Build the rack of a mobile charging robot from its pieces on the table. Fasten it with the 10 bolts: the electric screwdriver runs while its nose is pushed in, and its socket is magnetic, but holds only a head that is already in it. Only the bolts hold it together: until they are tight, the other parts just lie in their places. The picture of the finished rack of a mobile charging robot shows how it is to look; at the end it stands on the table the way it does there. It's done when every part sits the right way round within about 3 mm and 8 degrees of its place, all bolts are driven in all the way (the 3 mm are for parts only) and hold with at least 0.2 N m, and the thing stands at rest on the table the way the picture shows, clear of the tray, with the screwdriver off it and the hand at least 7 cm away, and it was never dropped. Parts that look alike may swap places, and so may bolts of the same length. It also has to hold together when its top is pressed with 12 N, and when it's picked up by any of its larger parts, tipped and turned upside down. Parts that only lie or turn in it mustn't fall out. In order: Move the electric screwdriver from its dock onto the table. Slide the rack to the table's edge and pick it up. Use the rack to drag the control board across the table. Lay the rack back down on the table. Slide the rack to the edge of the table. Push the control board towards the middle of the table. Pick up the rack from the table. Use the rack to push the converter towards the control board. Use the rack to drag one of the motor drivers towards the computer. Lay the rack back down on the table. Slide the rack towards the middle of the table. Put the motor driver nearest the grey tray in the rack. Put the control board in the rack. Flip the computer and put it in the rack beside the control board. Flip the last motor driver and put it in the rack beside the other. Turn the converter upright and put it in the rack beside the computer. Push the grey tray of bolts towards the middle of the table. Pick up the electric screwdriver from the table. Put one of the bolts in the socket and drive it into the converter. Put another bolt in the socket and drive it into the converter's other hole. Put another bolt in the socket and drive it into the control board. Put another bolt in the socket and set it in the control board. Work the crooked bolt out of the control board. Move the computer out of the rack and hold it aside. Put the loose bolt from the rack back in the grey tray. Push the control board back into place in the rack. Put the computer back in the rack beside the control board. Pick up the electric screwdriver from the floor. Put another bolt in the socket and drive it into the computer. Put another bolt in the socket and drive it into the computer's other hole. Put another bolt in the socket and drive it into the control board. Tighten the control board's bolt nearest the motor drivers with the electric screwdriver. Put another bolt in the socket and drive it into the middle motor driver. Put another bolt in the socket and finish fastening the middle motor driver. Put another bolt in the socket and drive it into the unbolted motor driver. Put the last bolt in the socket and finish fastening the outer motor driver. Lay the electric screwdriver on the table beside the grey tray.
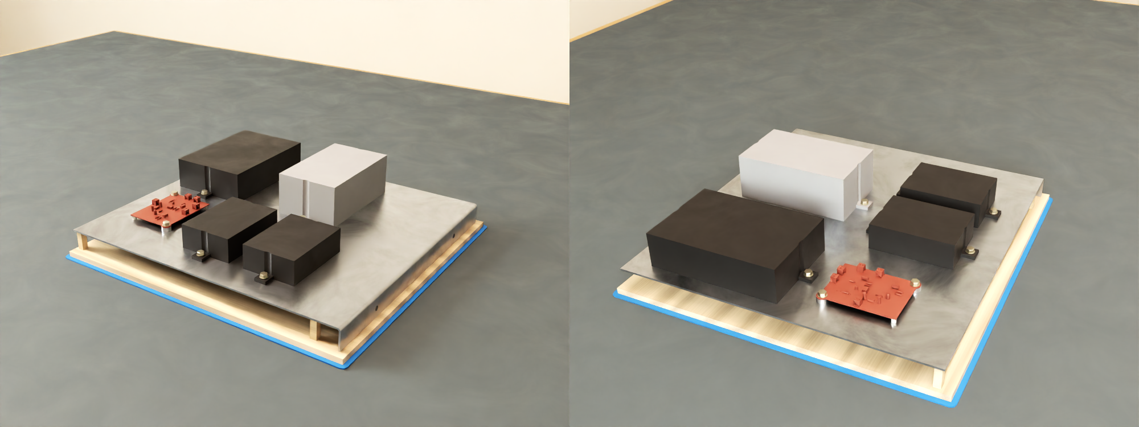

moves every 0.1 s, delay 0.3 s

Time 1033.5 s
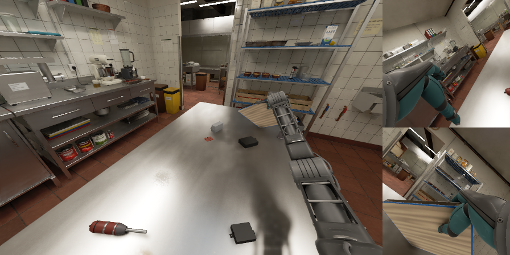C530 R626572448533578553534438571019t515521625i520555625m504555625r488554621e599588323 L383572257479587545534550421096t515512623i522394624m504394625r488393622e404562127 E454530

Ri499478489e502498500
Le500505501
Ri499477488e504496499
Le501505500
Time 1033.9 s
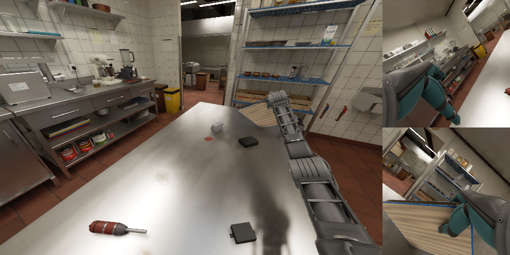C530 R627572449533578553534438571019t515522625i520555625m504555624r488553621e598587324 L383573257479587545534550421096t515512623i522394624m504394625r488393622e404562127 E454530

Re503496499
Re502499500
Re504495499
Re504496499
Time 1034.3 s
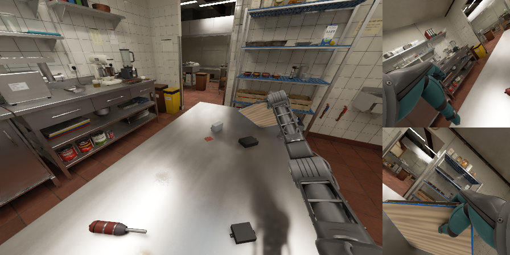C530 R627572449533578553534438571019t515521625i520555625m504555624r488554621e598587324 L383573257479587545534550421096t515512623i522394624m504394625r488393622e404562127 E454530

Re503497499
hold
hold
Rr501494498
